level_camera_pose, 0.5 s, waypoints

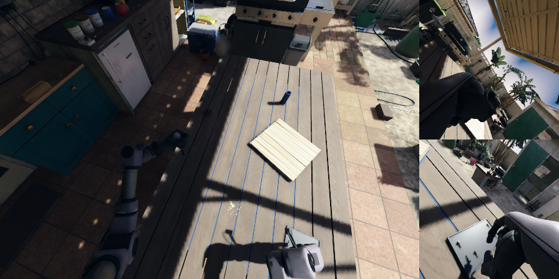R 378 780 -83, 0 100 0, 100 0 1, 5, tips 15 32 108, 22 61 110, 5 44 74, -11 40 66, -27 37 59. L -74 528 289, 93 -11 -35, -34 7 -94, 0, tips 35 -63 103, 21 -37 69, 5 -36 69, -11 -32 63, -26 -32 58. Base. Head 0 60. Camera 1595, 0 87 50, 100 0 0
R595695229500600500600500501005t500500500i500500500m500500500r500500500l500500500 L482632322593489465466507406000t500500500i500500500m500500500r500500500l500500500 B500500500 E500500

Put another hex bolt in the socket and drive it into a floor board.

R593705230500600500600500501005m500500499l500500499 L482632322593490464465507407000t499498499i499493487m503492489r501488491l500491490
